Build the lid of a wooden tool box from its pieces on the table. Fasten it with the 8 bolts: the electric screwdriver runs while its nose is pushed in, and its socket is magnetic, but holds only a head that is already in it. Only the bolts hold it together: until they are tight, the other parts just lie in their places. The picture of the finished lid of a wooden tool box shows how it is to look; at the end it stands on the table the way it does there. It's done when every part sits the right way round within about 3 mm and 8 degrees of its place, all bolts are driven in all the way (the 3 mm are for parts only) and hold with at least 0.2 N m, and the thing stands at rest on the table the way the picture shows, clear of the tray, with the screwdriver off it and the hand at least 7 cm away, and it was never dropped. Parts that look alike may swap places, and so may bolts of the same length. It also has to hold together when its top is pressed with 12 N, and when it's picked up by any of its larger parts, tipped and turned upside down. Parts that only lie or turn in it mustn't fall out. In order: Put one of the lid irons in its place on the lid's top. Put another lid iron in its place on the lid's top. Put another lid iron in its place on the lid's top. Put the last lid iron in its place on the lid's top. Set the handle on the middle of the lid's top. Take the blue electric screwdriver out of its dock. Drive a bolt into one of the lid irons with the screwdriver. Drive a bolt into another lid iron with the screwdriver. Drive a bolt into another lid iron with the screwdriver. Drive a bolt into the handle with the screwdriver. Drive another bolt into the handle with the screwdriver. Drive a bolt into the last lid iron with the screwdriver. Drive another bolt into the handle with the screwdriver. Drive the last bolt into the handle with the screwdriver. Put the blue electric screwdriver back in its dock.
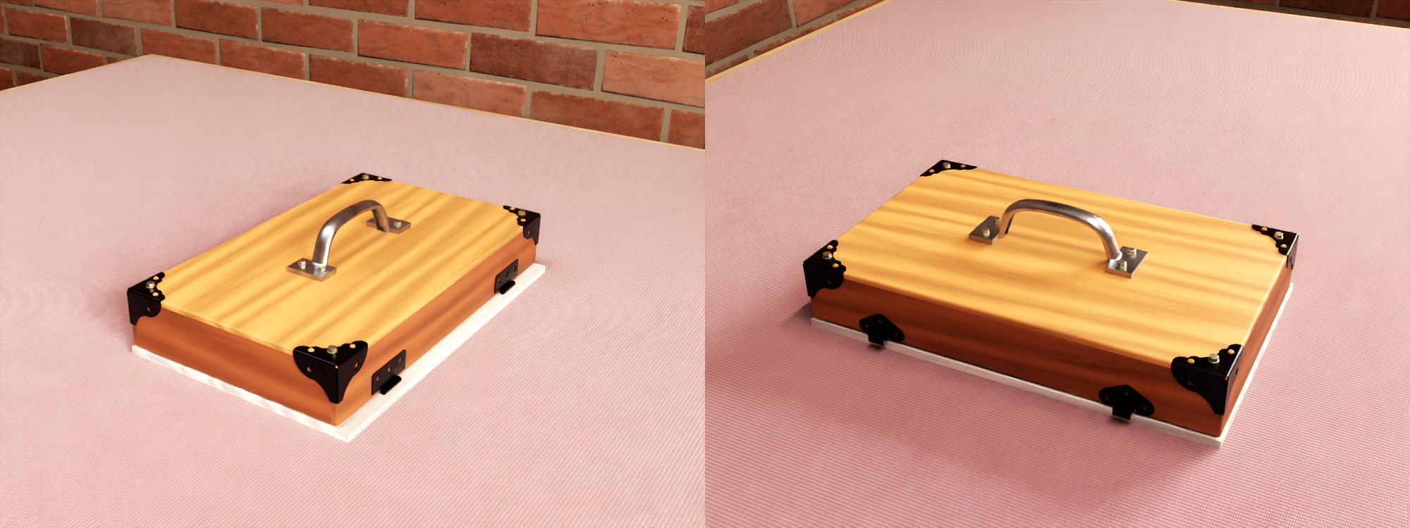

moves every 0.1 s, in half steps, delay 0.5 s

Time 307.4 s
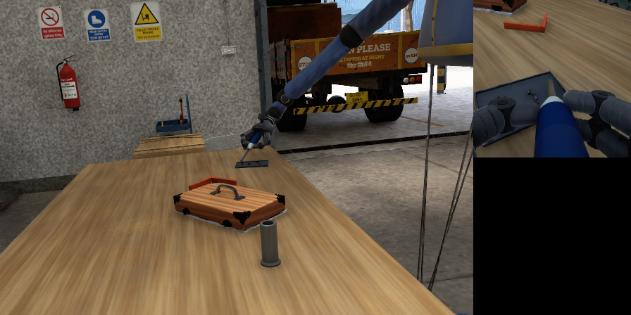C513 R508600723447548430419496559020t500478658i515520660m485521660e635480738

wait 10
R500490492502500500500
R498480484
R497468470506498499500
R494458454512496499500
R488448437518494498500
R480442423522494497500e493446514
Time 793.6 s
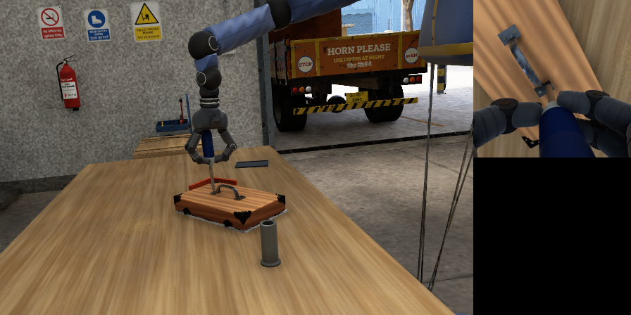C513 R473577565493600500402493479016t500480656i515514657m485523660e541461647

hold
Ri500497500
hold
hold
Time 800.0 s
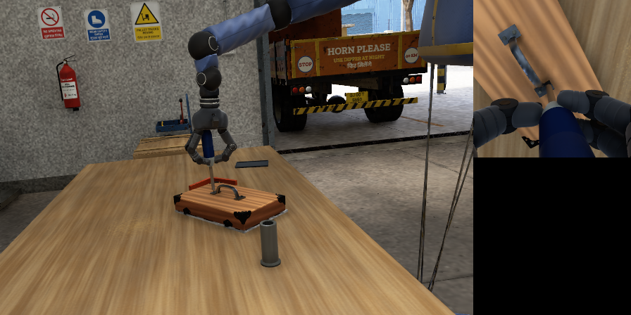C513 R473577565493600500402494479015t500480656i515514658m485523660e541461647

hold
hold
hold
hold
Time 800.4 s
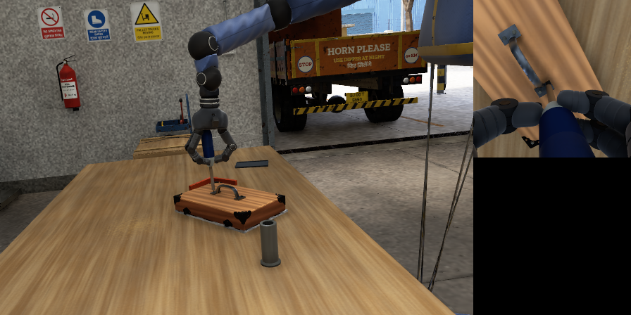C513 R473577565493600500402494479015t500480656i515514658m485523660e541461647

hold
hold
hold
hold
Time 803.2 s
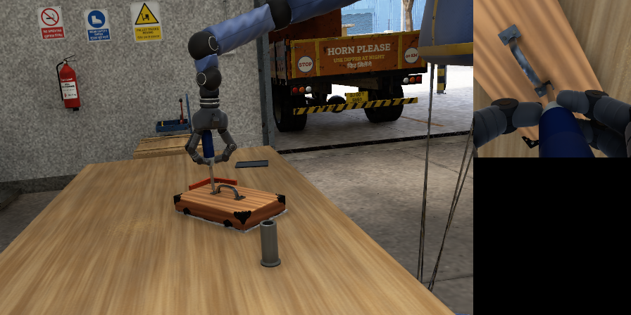C513 R473577565493600500402494479015t500480656i515513658m485522660e541461647

hold
Rm500481491
hold
hold
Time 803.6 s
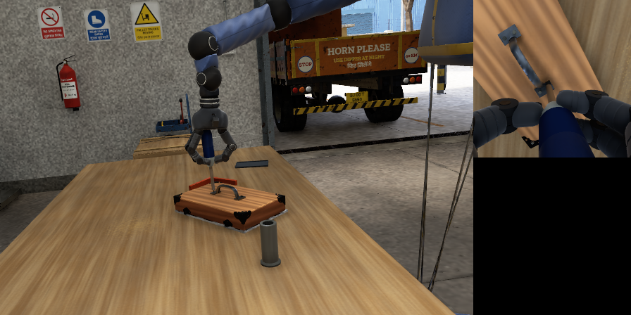C513 R473577565493600500402494479015t500480656i515513658m485522660e541461647

hold
hold
Rm500481490
hold
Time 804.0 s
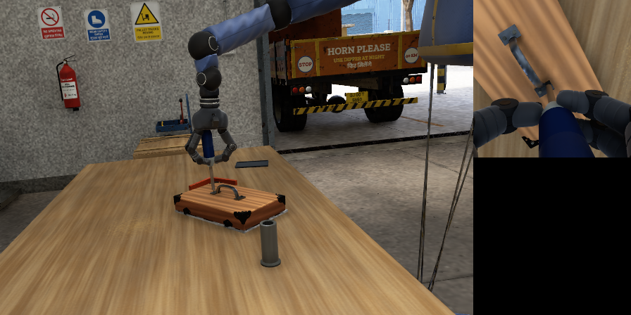C513 R473577565493600500402494479015t500480656i515513658m485522660e541461647

Ri500493496
hold
hold
hold
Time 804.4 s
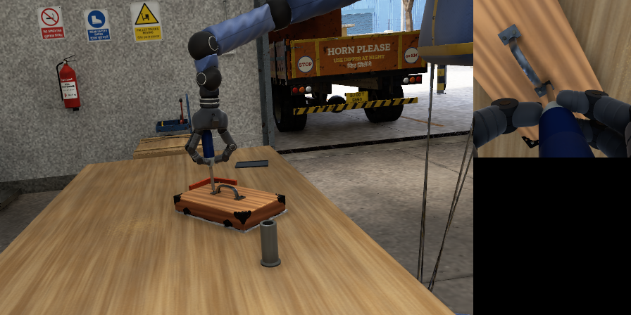C513 R473577565493600500402494479015t500480656i515513659m485522660e541461647

hold
hold
hold
R504504499
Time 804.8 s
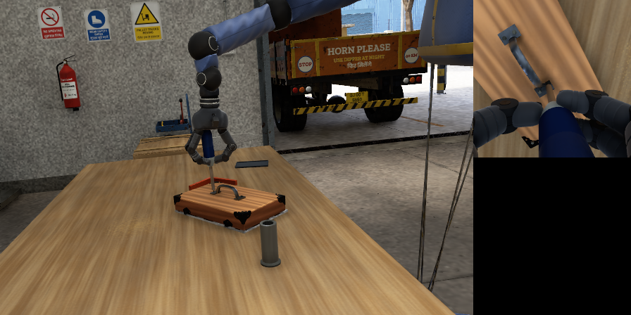C513 R473577565493600500402494479015t500480656i515513659m485522660e541461647

R504500499
R502498500
hold
hold
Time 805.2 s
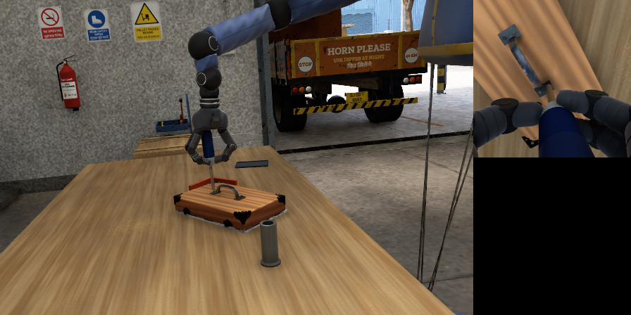C513 R473577565493600500402494479015t500480656i515513658m485522660e541461647

hold
hold
hold
hold
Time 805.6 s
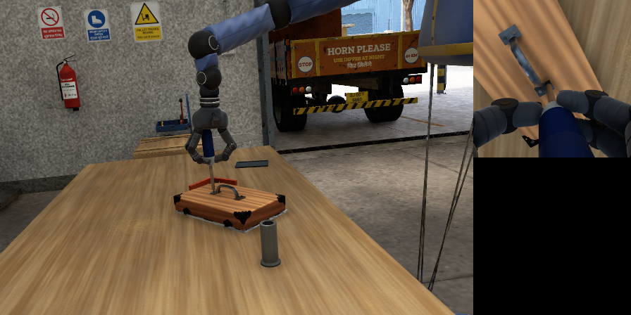C513 R473577565493600500402494479015t500480657i515513659m485522660e541460648

hold
R504500499
R504498499
hold
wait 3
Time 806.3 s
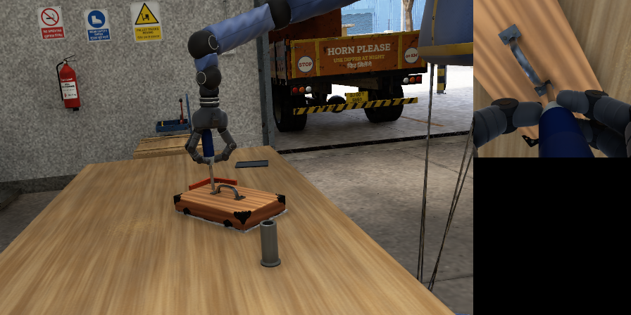C513 R473577565493600500402494479015t500480657i515513659m485522660e541460648

hold
hold
hold
hold
R502498500
hold
hold
R503498497
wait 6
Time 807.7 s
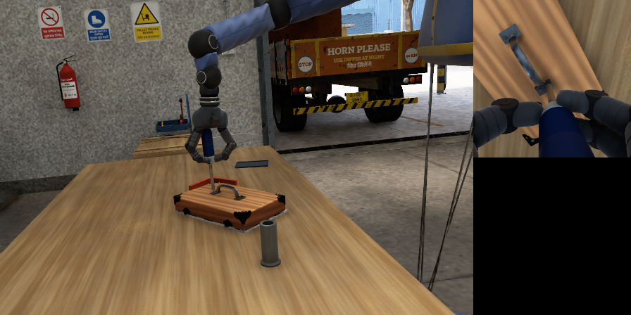C513 R473576565493600500402493479015t500481657i515513659m485522660e541460648

R501496498
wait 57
R501494498
hold
hold
hold
hold
hold
hold
hold
hold
R503494497
R503492497
hold
hold
hold
hold
Rm500481490
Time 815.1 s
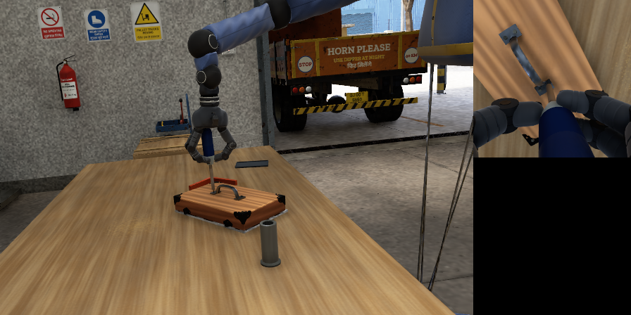C513 R473576565493600500402494479015t500480657i515513659m485522660e541460648

hold
hold
hold
R502494500
hold
R501494498
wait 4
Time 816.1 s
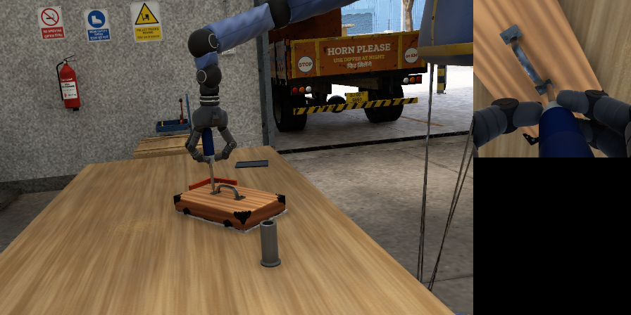C513 R473576565493600500402494479015t500480657i515513659m485522660e541460648

hold
hold
R501494498
hold
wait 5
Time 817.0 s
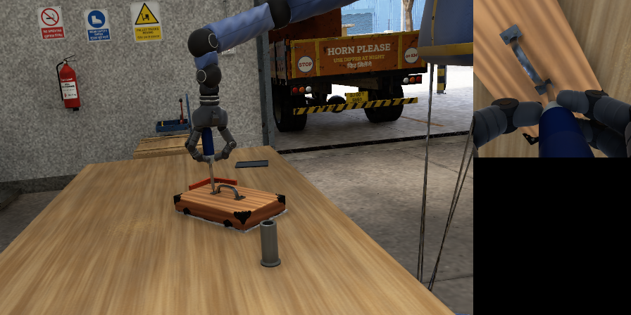C513 R473575565493600500402494479015t500480657i515513659m485522660e540460648

hold
R502494500
R502492500
hold
R503494497
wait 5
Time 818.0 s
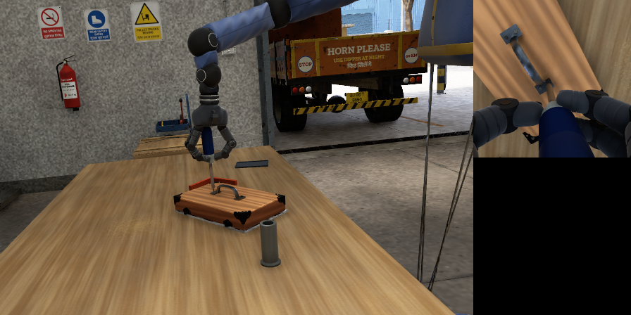C513 R473575565493600500402494479015t500480657i515513659m485522660e540459648

hold
R501492498e496490493
R501490498e494480493
R501486498e492476494
R502486500e495480495
R500484502
